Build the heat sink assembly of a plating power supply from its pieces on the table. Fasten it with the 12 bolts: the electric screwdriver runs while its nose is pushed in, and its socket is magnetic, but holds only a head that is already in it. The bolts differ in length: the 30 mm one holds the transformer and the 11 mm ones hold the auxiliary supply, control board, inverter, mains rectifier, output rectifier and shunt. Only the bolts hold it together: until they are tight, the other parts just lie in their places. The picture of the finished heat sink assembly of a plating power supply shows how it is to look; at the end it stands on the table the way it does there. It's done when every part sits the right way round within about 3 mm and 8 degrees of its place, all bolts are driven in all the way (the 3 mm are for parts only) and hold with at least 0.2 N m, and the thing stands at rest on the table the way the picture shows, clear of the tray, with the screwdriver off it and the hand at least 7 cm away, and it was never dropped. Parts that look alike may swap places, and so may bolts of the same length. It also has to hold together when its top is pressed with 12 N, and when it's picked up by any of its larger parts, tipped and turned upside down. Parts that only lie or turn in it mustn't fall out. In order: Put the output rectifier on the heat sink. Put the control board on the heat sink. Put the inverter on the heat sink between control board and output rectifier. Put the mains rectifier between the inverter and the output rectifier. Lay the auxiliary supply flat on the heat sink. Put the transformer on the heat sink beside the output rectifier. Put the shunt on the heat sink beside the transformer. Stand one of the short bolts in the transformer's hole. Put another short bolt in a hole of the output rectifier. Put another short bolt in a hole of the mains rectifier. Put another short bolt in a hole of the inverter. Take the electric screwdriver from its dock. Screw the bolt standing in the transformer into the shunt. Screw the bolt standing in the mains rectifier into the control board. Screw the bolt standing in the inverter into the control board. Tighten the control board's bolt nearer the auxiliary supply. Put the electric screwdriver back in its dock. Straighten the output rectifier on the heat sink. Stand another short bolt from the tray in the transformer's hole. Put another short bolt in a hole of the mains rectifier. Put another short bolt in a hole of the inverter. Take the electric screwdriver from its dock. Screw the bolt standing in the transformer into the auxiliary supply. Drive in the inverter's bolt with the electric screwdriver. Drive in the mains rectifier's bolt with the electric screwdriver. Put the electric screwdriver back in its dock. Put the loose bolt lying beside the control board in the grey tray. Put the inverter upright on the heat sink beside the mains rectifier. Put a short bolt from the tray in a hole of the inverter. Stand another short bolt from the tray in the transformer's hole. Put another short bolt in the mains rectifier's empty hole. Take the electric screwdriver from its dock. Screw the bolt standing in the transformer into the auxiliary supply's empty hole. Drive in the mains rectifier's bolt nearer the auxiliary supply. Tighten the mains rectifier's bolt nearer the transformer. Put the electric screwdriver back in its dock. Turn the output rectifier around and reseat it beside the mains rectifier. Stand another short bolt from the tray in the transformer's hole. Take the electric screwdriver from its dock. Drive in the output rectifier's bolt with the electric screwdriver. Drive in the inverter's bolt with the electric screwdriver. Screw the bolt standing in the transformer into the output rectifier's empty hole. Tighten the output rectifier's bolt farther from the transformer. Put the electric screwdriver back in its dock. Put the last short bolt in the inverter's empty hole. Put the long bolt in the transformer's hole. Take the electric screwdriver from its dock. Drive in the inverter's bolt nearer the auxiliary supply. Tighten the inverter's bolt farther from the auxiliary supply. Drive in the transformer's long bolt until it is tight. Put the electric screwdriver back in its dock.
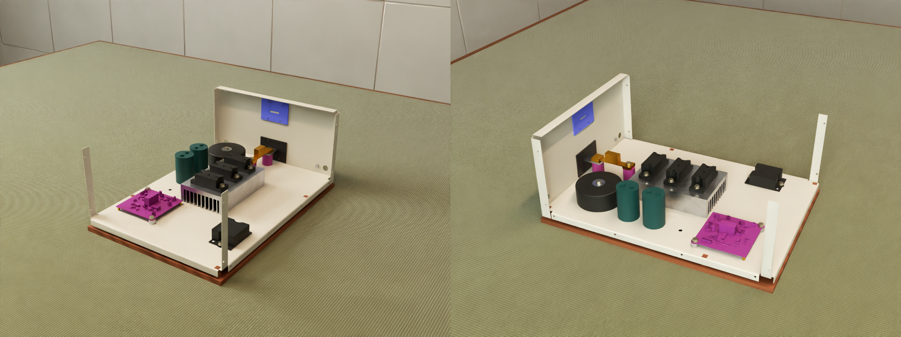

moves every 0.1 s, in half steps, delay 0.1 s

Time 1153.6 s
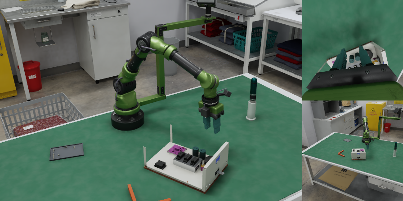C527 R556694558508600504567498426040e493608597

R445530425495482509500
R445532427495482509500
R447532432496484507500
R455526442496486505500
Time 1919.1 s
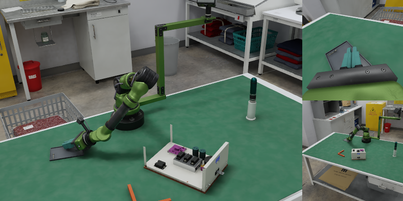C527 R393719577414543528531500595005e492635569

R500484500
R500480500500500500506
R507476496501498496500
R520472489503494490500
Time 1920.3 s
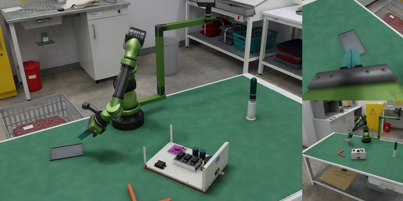C527 R417701566428568515505483598005e481603599

R581490481511480472500
R580494484511482470500
R580496484509482469500
R580498484509482469500
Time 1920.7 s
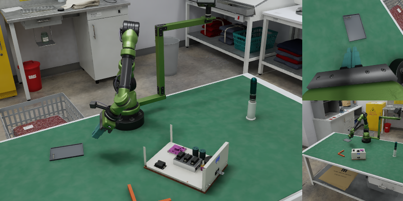C527 R434699562442581512486476596005e475597609

R580502484511480470500
R579506486511480472500
R581506489509482471500
R582504491509482471500
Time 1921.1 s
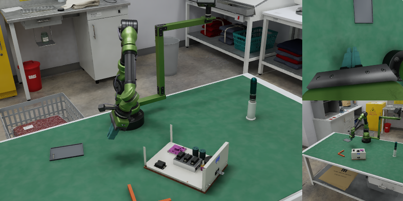C527 R451699559459590511467474591005e473596611

R585502488509482471500
R589502483508482473500
R594504478507484475500
R601506478509486478500
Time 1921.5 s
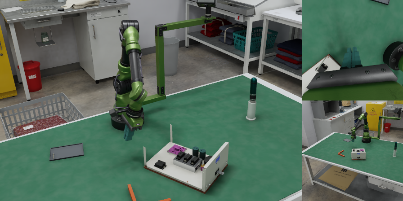C527 R470700556476596512450477584005e474596610

R600508474509486478500
R595510468507484475500
R591510463508482473500
R585508459509482471500e524528455
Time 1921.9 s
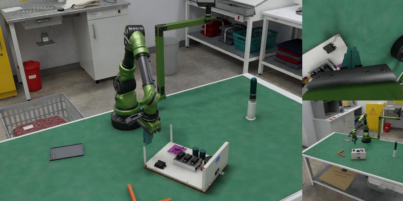C527 R491702550491598517437482576005e480600603

R580508455509482471500
R578508455509482471500
R574508455509482471500
R567512459508484473500
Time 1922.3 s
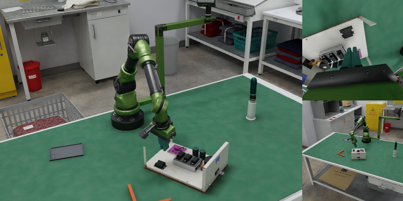C527 R509703540509597524424491565005e484607593

R552518467506488479500
R532526478504492487500
R512526487
R502520494499498498500
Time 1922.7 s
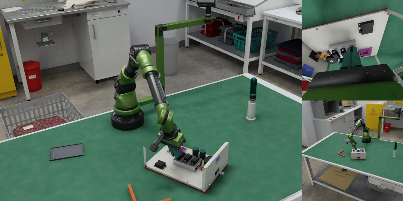C527 R518708534519594529418499558005e486615583

R498512499
R498506501500500500500
hold
hold
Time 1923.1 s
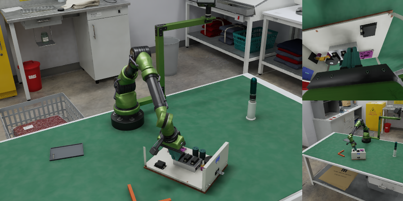C527 R518710534520594529418500558005e486616581

hold
hold
hold
hold
hold
hold
hold
R501500498
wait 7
R501502498
R501504498
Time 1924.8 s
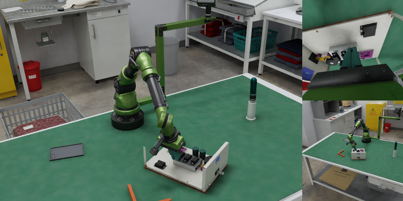C527 R518710534520594529418500558005e486616581

R500504500
R500504500
hold
hold
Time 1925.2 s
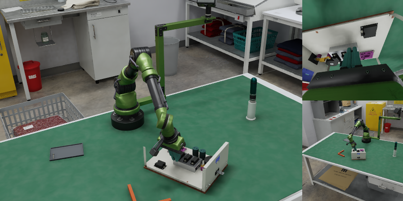C527 R518711533520594529418500558005e486617581

R500502500
hold
hold
hold
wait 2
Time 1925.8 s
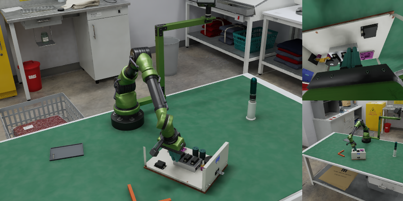C527 R518711533520594529418500558005e486617581

hold
hold
R500502500
hold
R500502500
R500502500
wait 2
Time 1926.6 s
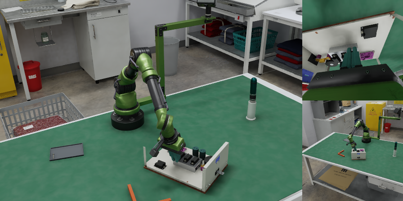C527 R518711533520594529418500558005e486617581

hold
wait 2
Re459500483
R500500500500500500509
R499498498
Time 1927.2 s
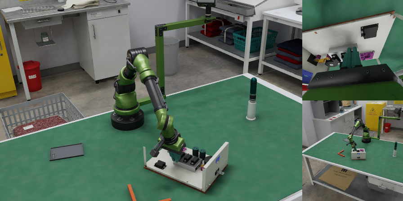C527 R518711534520594529418500558005e483617579

hold
hold
R499500498
hold
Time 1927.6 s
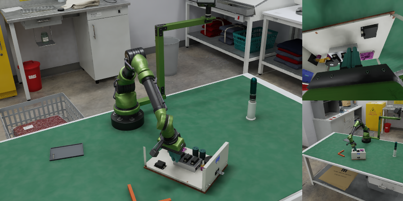C527 R518711533520594529418500558005e481617578

R498500499500500500509
hold
R500500500
hold
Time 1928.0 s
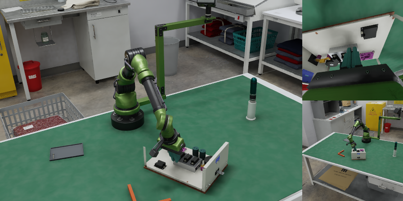C527 R518711533520594529418500558005e481617578

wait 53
R500500500500500500515
R500500500500500500511
hold
hold
hold
hold
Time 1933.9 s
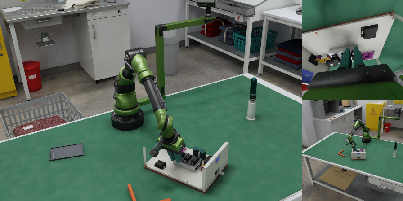C527 R518711533520594529418500558016e481617578

hold
R500494500
R500488500
R500478500
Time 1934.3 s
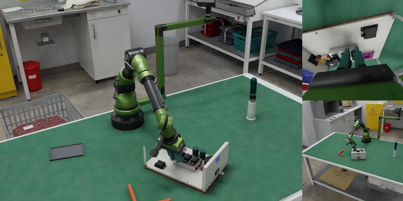C527 R518711533520594529418499558016e481617578

R502470501500500500509
R502470501
R499474502500500500514
R500482500
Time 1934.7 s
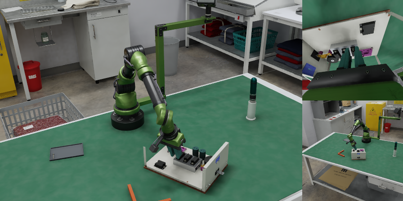C527 R518706533520594529418500558016e480615580

R500490500
hold
hold
hold
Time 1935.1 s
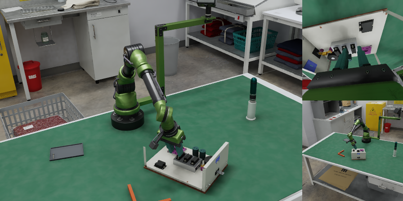C527 R518703534520594529418500558030e480614581

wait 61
R503502503497500503500
R505502506492500506506
R507502511485502508500
R508504515482502511500
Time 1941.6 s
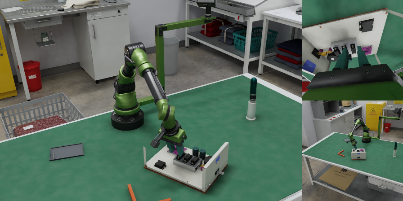C527 R519703534517595525418500558030e480613583

R511504518479502515500
R513504519476500516500
R514502517476500516500
R511502514481502513500
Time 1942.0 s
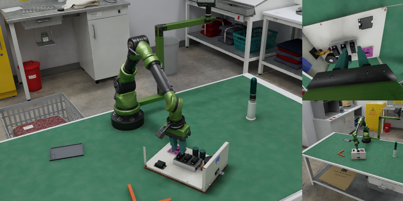C527 R522704538507599509419501558030e484608591

R507502511486502511500
R505500506492500506500
R503500503
R500500500499500502500
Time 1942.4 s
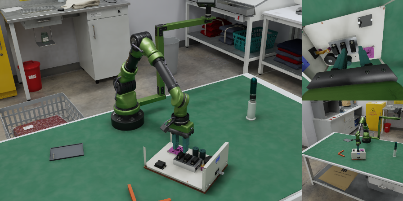C527 R523704540501600500419501559036e487606596

hold
R500500500500500500500
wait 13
R500500500500500500495
hold
R500500500500500500495
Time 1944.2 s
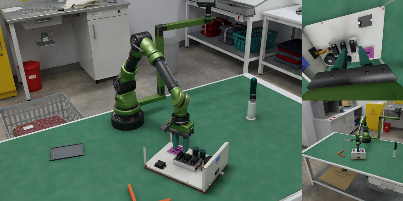C527 R523704540501600500419500559036e487606596

hold
R500500500500500500494
hold
hold
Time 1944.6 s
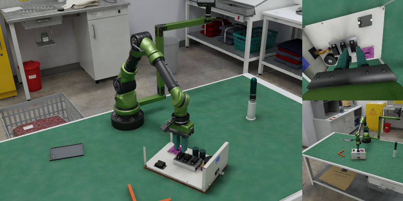C527 R523704540501600500419500559025e487606596

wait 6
R499506502
R499510502
R499518502500498500500
R500524500
R500526500
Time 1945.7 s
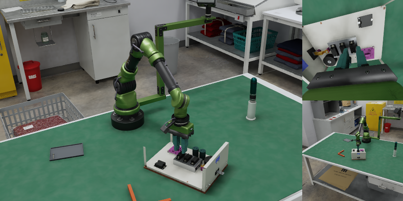C527 R523706540501600500419500559025e487606595

R500524500
R499518502
R499512502
R500506500
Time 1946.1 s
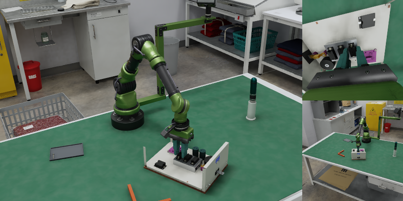C527 R523711540500600500419500558025e488608593

hold
R500500500
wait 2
R500500500500498500497
hold
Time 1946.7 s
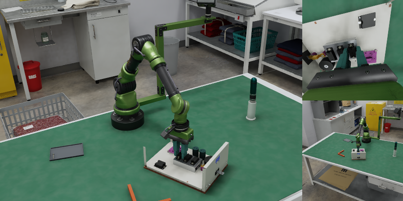C527 R523712540501600500419500558025e489608593

R500500500500500500500
hold
R500500500500500500497
hold
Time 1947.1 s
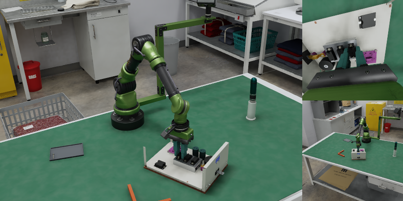C527 R523712540501600500419500558022e488608593

R500500500500500500497
hold
R500500500500500500497
hold
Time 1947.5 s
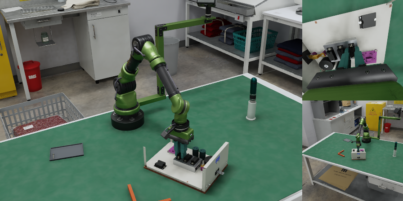C527 R523712540501600500418501558017e489608593

R500500500500500500497
R500500500500500500497
R500500500500500500497
hold
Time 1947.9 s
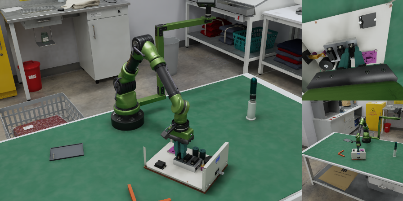C527 R523712540501600500418501558017e488608593

R500500500500500500497
hold
hold
hold
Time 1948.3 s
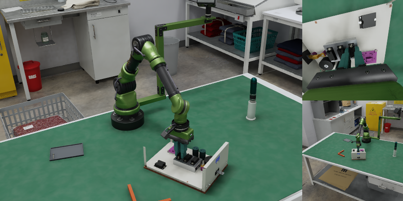C527 R523712540501600500418501558017e488608593

hold
hold
hold
hold
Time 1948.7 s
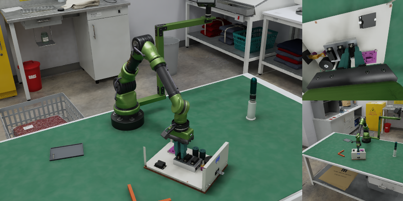C527 R523712540501600500418501558017e488608593

hold
hold
hold
hold
hold
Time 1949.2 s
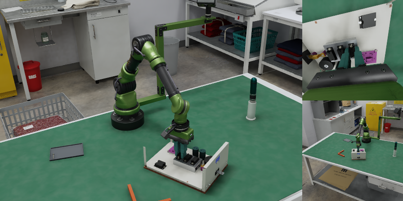C527 R523712540501600500418501558017e488608593

hold
hold
hold
hold
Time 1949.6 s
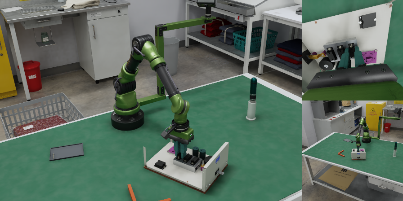C527 R523712540501600500418501558017e488608593

hold
hold
hold
hold
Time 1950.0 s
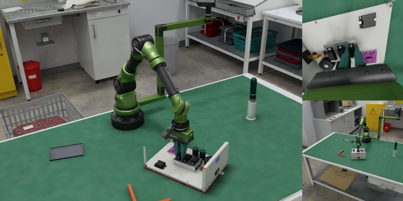C527 R523712540501600500418501558017e488608593

hold
R500500500500500500497
hold
hold
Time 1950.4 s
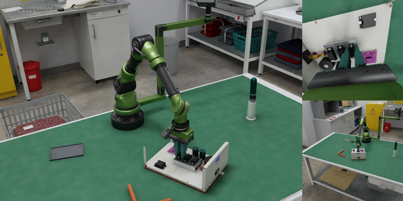C527 R523712540501600500418501558017e488608593

hold
hold
hold
hold
hold
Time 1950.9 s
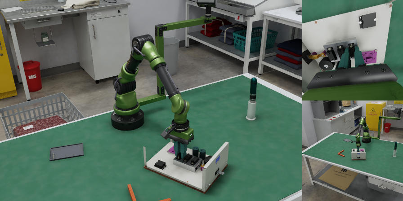C527 R523712540501600500418501558017e488608593

hold
hold
hold
hold
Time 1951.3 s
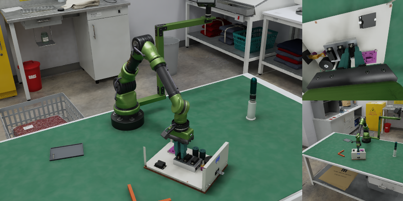C527 R523712540501600500418501558017e488608593

hold
hold
hold
hold
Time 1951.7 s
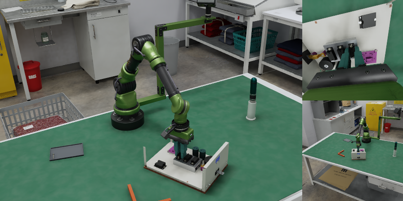C527 R523712540501600500418501558017e488608593

hold
hold
hold
hold
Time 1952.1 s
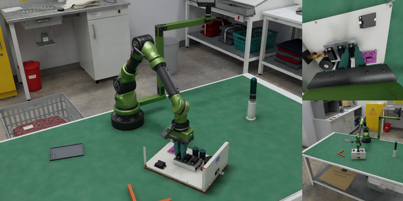C527 R523712540501600500418501558017e488608593

hold
hold
hold
hold
